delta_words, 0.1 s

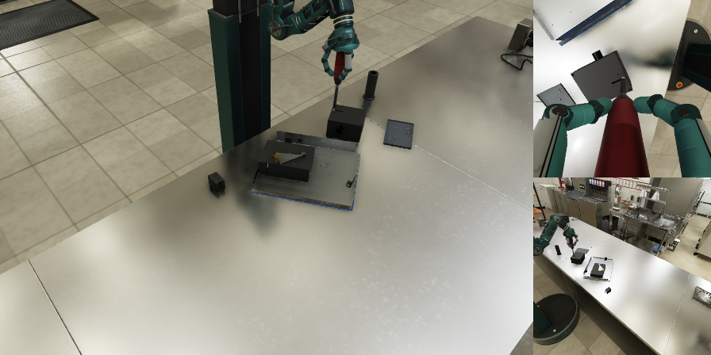R 239 710 1235, 0 100 0, -30 0 96, 28, tips 0 -22 152, 21 12 151, -19 11 152. Base. Camera 932, 0 69 72, 100 0 0

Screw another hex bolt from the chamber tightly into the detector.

R left 1 down 7 tipaway 0 close 15t500527485i473475479m526478481 B500500500
